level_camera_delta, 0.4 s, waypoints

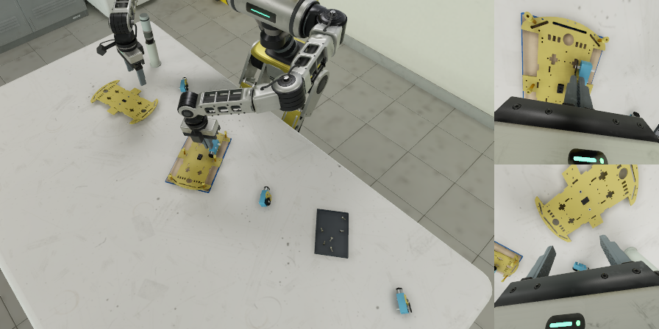R -402 926 1087, 0 100 1, -60 0 80, 84. L -138 1012 833, 18 98 9, 95 -14 -29, 2. Base. Camera 1822, -1 80 60, 100 1 0

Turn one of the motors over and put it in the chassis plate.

R500500500 L497502503500500500498
